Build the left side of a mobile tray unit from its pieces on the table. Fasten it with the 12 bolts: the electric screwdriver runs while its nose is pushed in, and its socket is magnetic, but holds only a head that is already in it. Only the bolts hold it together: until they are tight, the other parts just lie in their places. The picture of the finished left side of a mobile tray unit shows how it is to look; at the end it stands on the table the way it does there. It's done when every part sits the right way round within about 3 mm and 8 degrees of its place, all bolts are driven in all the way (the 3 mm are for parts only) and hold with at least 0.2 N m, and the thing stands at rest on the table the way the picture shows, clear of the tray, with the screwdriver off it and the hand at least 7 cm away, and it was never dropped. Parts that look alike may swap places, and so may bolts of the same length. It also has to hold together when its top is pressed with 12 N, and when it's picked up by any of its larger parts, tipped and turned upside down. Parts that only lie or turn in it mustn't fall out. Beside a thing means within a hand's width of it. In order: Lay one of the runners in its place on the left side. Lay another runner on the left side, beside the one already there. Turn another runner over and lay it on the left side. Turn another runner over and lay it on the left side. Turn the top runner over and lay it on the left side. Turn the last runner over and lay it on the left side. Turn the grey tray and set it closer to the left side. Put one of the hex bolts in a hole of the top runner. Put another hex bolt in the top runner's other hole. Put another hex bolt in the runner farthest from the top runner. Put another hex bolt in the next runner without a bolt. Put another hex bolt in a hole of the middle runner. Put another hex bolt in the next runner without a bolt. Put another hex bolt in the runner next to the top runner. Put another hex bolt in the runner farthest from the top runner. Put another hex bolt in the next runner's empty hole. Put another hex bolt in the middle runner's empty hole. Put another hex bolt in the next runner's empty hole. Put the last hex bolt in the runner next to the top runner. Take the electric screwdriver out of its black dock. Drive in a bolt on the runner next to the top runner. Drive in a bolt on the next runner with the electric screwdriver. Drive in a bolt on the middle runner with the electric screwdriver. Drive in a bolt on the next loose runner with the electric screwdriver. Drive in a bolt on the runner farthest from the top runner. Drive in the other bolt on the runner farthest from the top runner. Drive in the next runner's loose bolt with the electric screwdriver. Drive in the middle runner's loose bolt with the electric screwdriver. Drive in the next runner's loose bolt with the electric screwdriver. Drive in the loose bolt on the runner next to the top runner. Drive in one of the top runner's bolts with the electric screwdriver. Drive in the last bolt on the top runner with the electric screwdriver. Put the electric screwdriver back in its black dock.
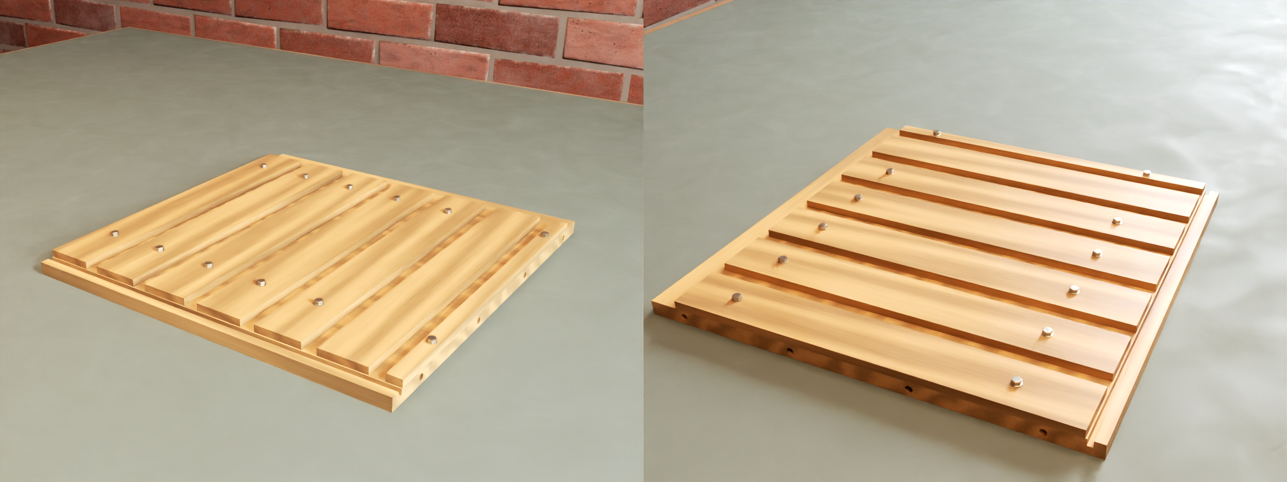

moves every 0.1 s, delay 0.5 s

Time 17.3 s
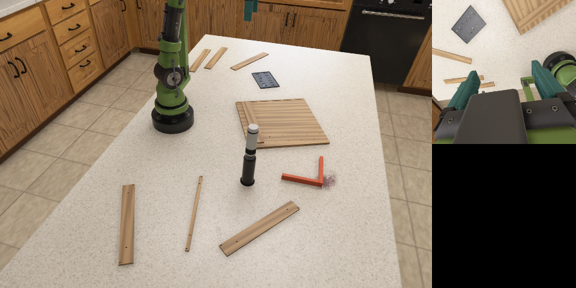C540 R533601557500600500470500405094e470560514

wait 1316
R500500501500500500494
R499503505500498500500
R497507510500495500480
R495512519500491500500
R493516529500488500478
R490521538500484500500
R488524543500482500491
R486526546500481500500e515506514
R484526546500481500500
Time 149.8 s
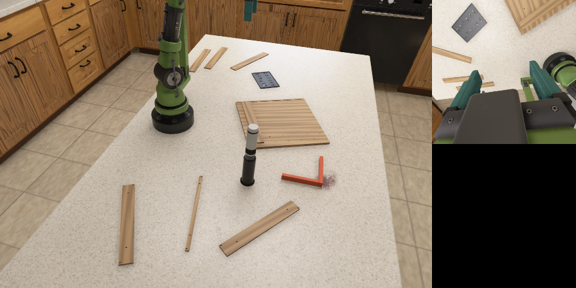C540 R533603560500600500475500403074e471560516

R482527543501481500500e516508514
R480529540501480500500
R479531533501480500500
R476534529500479500500e512508510
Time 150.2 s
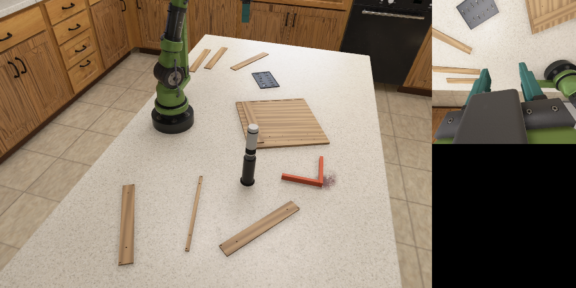C540 R528613577500600499499499400051e476562522

R473536524500478500500
R471538521501477500500
R469539521501478500500e511509511
R470539521500479500500e518514513
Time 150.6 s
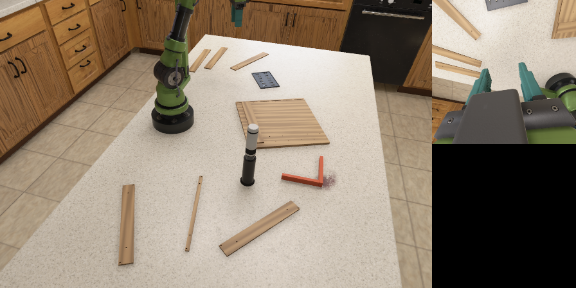C540 R520625595500600499527499404051e481566528

R470537523500480500500e520518518
R469536526500481500500e519522522
R468535525501482500500e521527524
R469536523501482500500e521531525
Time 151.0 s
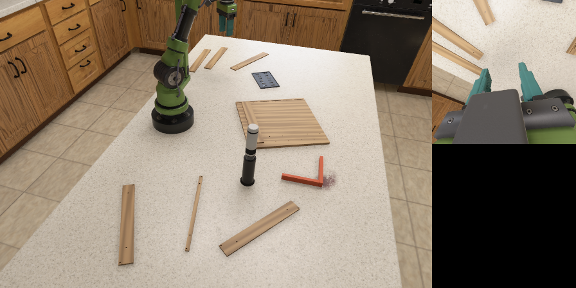C540 R508641605500600500557500418051e486569533

R469537522500483500500e519534526
R469537520500483501500e516537528
R472536517501485501500e513537524
R478533514501488500500e510535521
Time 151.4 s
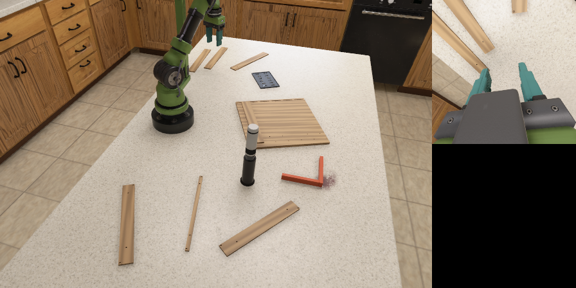C540 R495657615501600499578499438051e495579542

R484528510500492500500e507530516
R489523506500495500500e506524511
R494516503
R498511501e505512503
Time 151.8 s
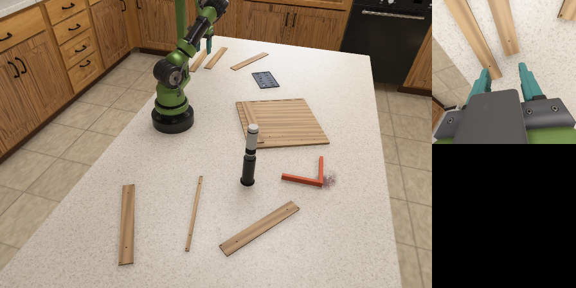C540 R481673624500600499592500460051e501594554

hold
R500502500
hold
hold
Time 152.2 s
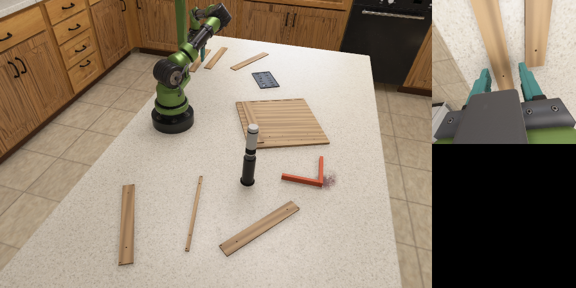C540 R475684628500600500595500470051e503604559

hold
hold
hold
hold
hold
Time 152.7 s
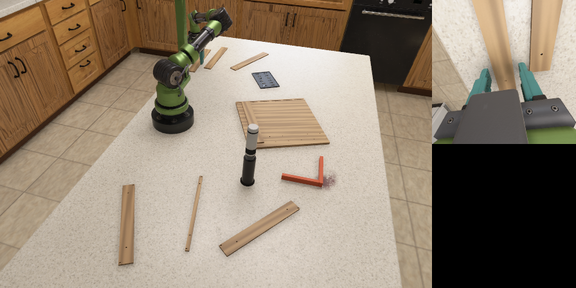C540 R475686628500600500595500470051e504606559

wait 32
R499501500
R499505499
R498508499
R498509499
R498507499
hold
hold
R500499501500500500496
hold
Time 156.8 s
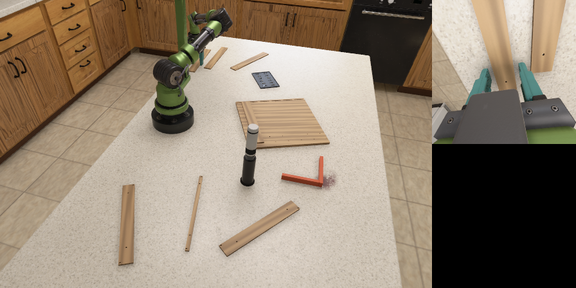C540 R474688628500600500595500470051e504608560

R500500500
hold
R500500500500500500496
hold
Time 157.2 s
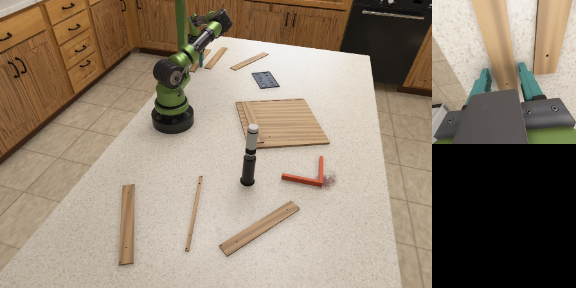C540 R474689628500600500595500470051e504608560

R500500500500500500496
hold
R500500500500500500496
hold
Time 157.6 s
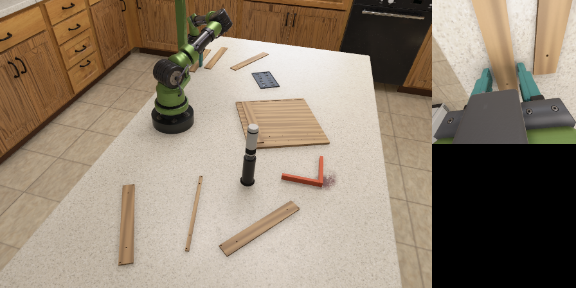C540 R474689628500600500595500470043e504608560

R500500500500500500496
hold
hold
hold
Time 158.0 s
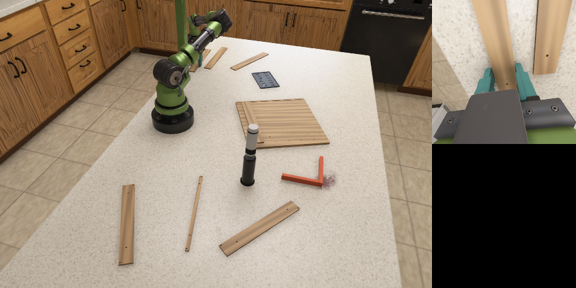C540 R474689628500600500595500470037e504608560

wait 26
R500499500
R500495500
R500490499
R501483498500501500500
R503480495500503500500
R507478489500508500500
R512480482500514500500e511486480
R517485474500519500500
R522490468500523500500
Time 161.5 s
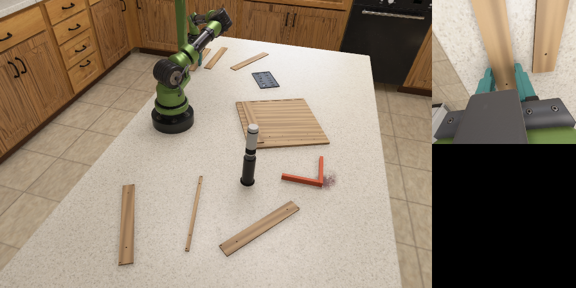C540 R474687627500600500595500470037e504605559

R525492464499526500500
R526494462499527500500
R526495461500527500500e514488460
R525496462500527500500
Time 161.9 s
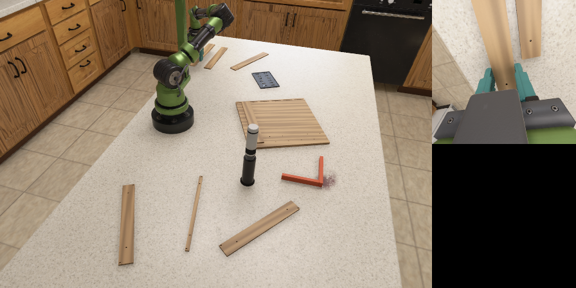C540 R478678622500600500590500456037e508599551

R525497463499527500500
R524497463499527500500
R525497463500527500500e502490460
R526497462500527500500
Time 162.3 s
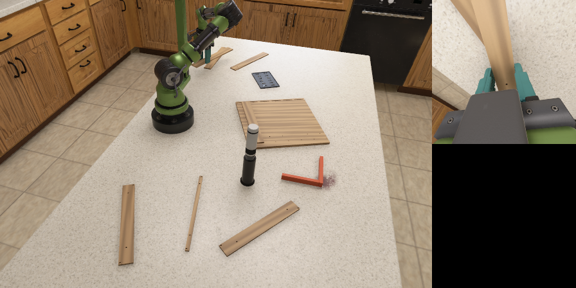C540 R489675606500600500567500426037e514592534

R525498462500527500500
R525500462499527500500
R525500464499527500500e494495465
R525500464499527500500
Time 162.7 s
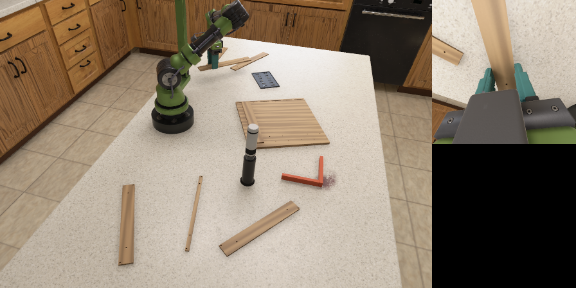C540 R499673590500600500532500405037e516587517

R525501464500527500500
R524502464500527500500
R524503463499527500500e488497471
R526504462499527500500
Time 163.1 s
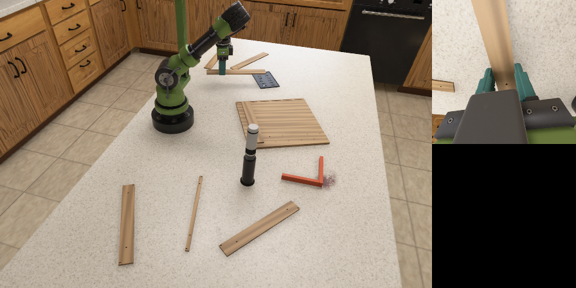C540 R510673574500600500492500400037e514584501

R526504462500528500500
R526505462500528499500
R526505463499527499500e490501480
R527506463499527500500
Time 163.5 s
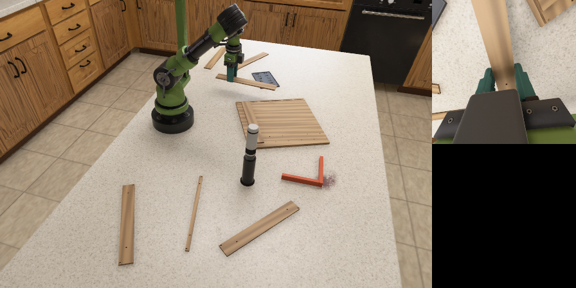C540 R521673558499600500453500412037e510582487

R526507463500527500500
R524509464500526500500
R520510469499522500500
R516511475499518500500
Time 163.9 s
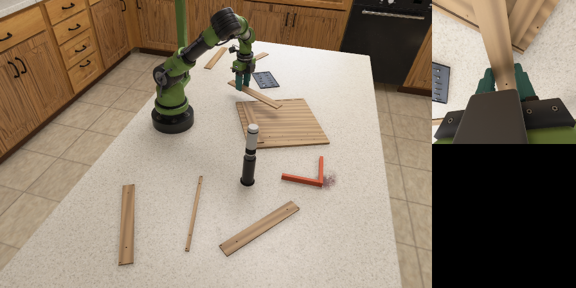C540 R532675542500600500422500438037e505582477

R512512482500513499500
R508512488500508499500e504508494
R503510495
R501507498
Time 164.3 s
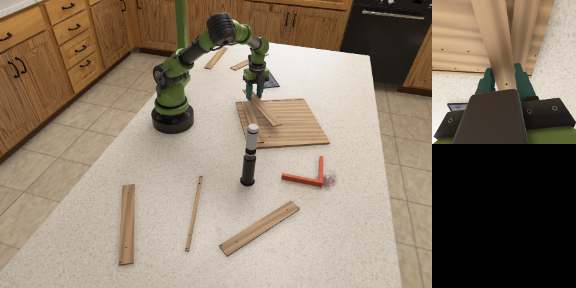C540 R543679527499600500404499472037e503583472

R500503500500500500500
hold
hold
hold
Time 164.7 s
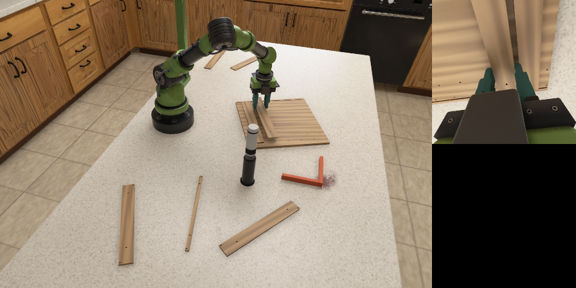C540 R547684520500600500401500489037e504586469

hold
hold
hold
hold
hold
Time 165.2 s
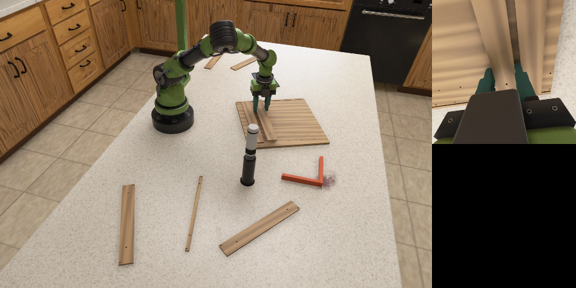C540 R547685520500600500401500489037e504586469

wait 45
R500502500
R500503500
R500504500
R500503500
R500503500
R500502500
R500502500
R500502499
R501502499
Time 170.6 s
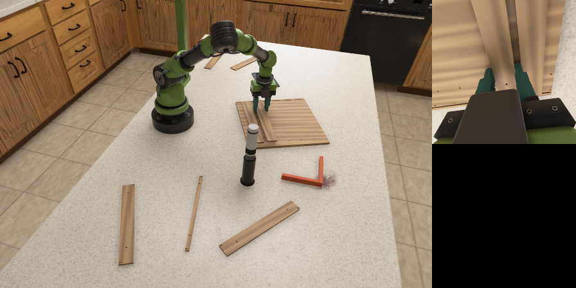C540 R547686520500600500401500489037e505587469

R501502500
hold
R500501501
R499501500
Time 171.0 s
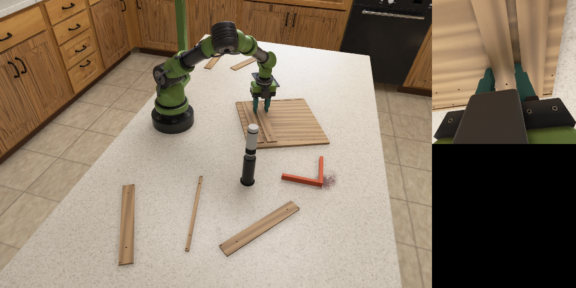C540 R547687520500600500401500489037e506587469

hold
hold
R500501499
hold
hold
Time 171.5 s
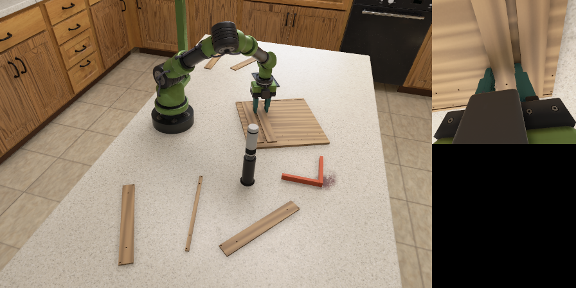C540 R547687520500600500401500489037e506587470

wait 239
R501501500
R501501500500500500515
R501501500500500500503
hold
R500500497
R497500493500500501496
R499499488
R503497485
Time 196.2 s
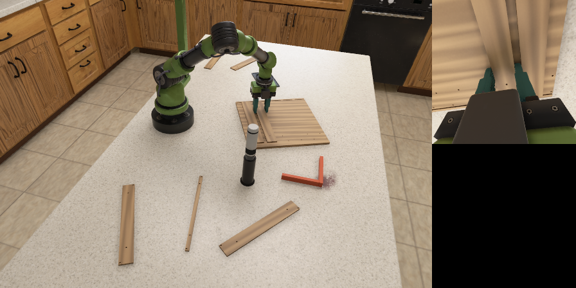C540 R547687520500600500401500489037e506587469

R503496482
R501495482500500500496e490498490
R501494485
R501493491
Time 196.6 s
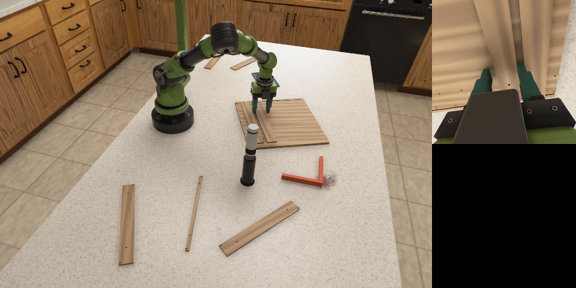C540 R547687518499600500401499489041e504587468

R500490497499499500500
R498486501499496500507
R495484510500491500500
R491484520500486500508
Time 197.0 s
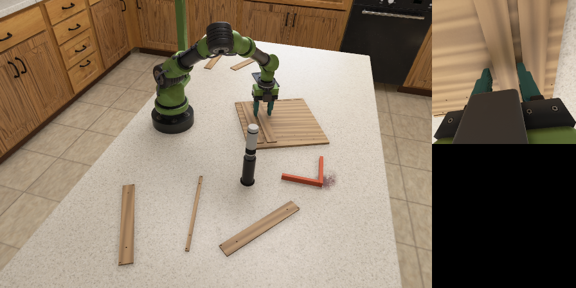C540 R548685511500600501401500489047e500586464

R488486532500480500500e503496509
R485489542500476500500
R482493547500473500500
R481494547500472500500
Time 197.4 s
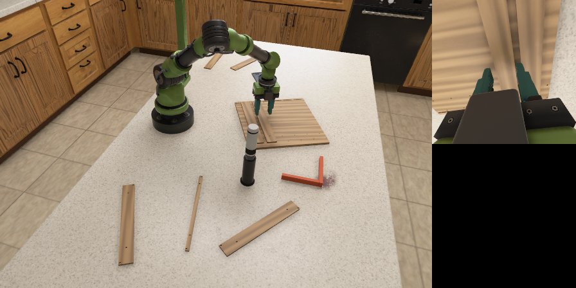C540 R548680510500600500401500485043e498583466

R481495547500472500500e517503520
R480496548501472500500
R480498549501472501500
R481498551500472501500
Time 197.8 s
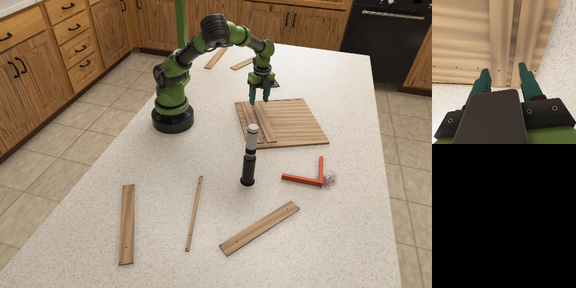C540 R542675525500600500411500455051e500581472

R482499551500472500500e521508535
R483501550501472500500
R483501549501472500500
R482501548500472500500
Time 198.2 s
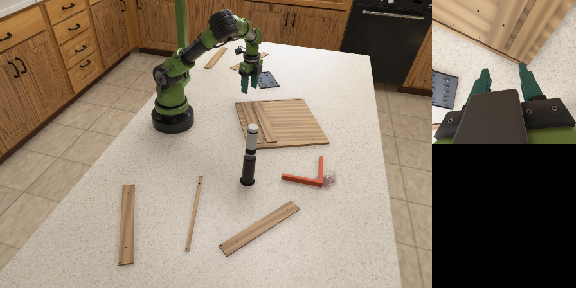C540 R534673545500600500437500423051e508582482

R481501548500472500500e511512541
R481502549501472500500
R481503549501472500500
R480504549501472500500
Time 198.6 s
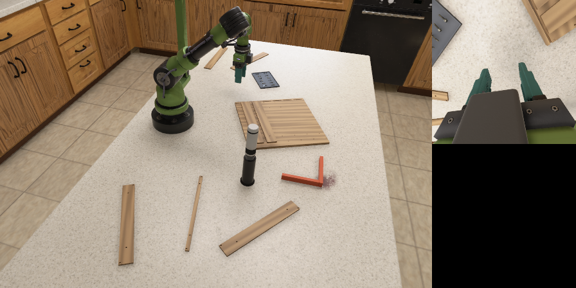C540 R526673567500600500474500404051e516586498

R480504549500472500500
R482504550500472500500e496518546
R483504551501472500500
R483505550501472500500
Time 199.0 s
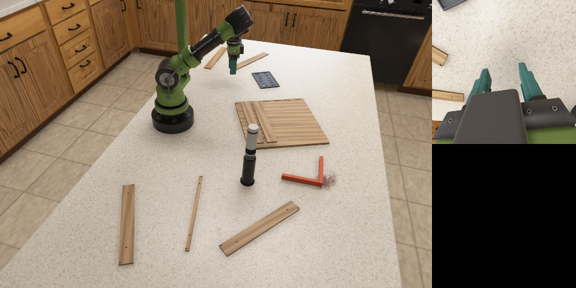C540 R518674588500600499515499401051e519591517

R482506549501472500500
R483508547501472500500
R485510543501474500500
R487512537501478500500
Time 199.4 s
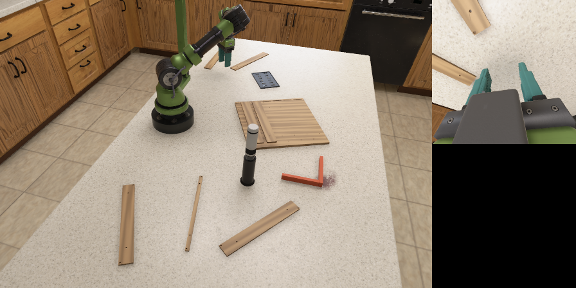C540 R509675609500600499554499416051e517598537

R491514527501484499500
R495515517501490499500e492519515
R498513509501495500500
R499510504
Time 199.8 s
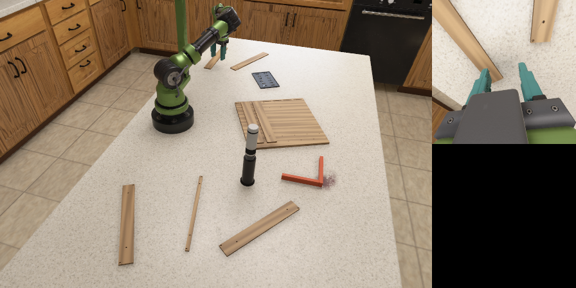C540 R501678629500600499583500445051e508606556

R500506502
R500502501500500500500
R500500500
hold
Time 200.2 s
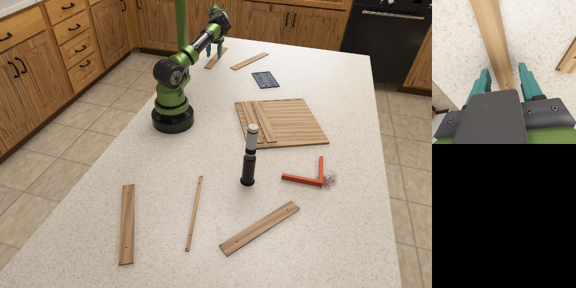C540 R498684640500600500593500464051e504614563

hold
hold
hold
hold
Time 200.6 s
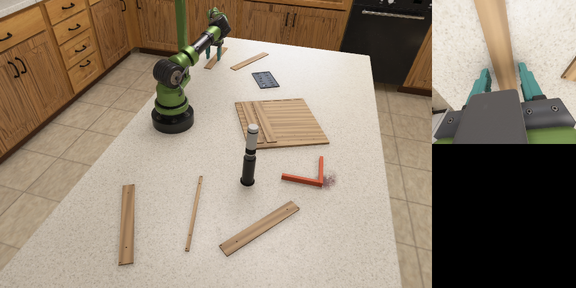C540 R497686640500600500594500465051e503615564

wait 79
R500501500
R500504500
R500507500e502507500
R500508500
R500506500
hold
hold
R500500500500500500496
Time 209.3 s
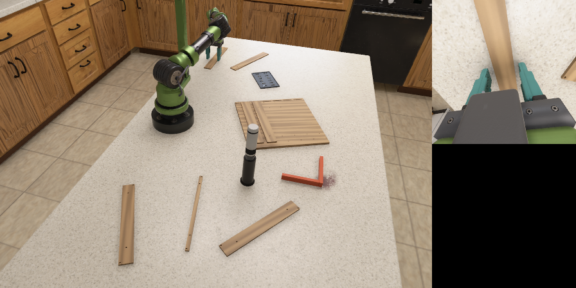C540 R497687640500600500594500465051e504616564

hold
hold
hold
R500500500500500500506
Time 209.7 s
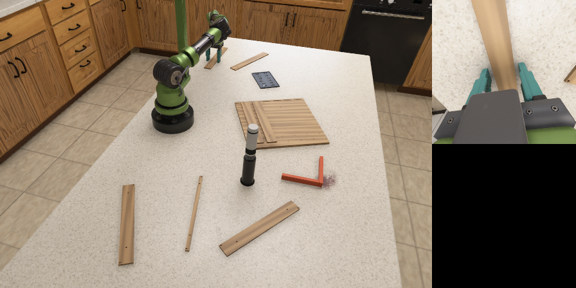C540 R497689640500600500594500465051e504617564

R500500500500500500506
R500500500500500500506
R500500500500500500506
R500500500500500500506
R500500500500500500506
R500500500500500500506
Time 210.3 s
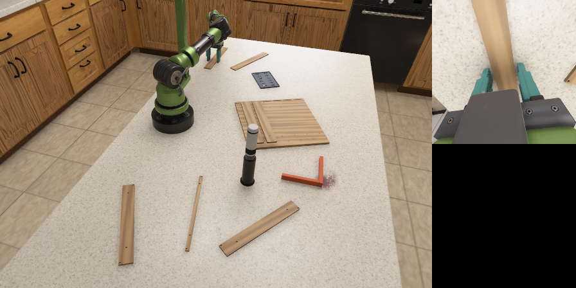C540 R497689640500600500594500465043e504617564

R500500500500500500506
hold
hold
hold
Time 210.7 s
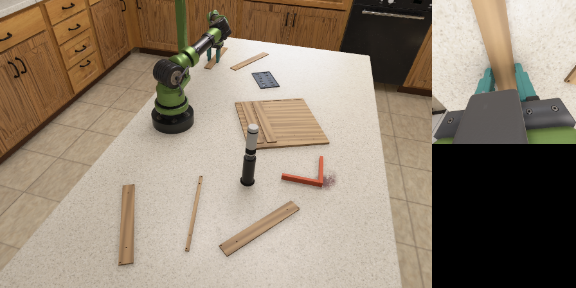C540 R497689640500600500594500465037e504617564

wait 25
R500499500
R500495501
R501490500
R502483498
R503479493500499500500
R507477484500498500500
R511479474500498500500e518482474
R516483463500497500500
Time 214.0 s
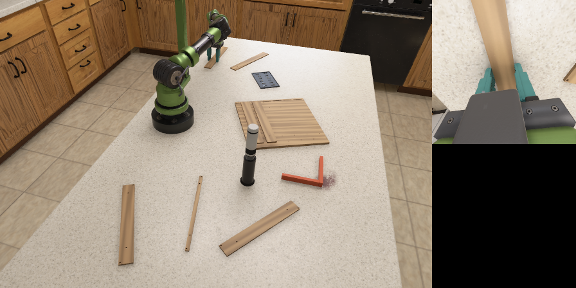C540 R498687640500600500594500465037e504616564

R518488456499496500500
R520492452499495500500
R521495451499495500500e520485454
R521496450500495501500
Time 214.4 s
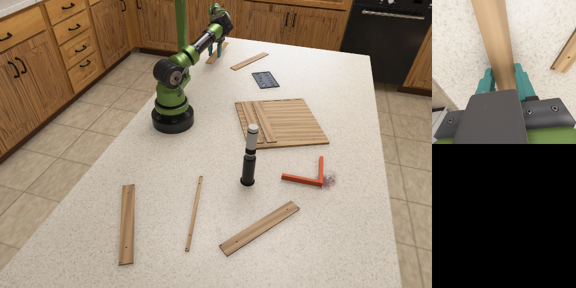C540 R501678634500600500594500467037e508609557

R521497450500495501500
R522498450499495500500
R523498450499496500500e506491453
R523498450499496500500
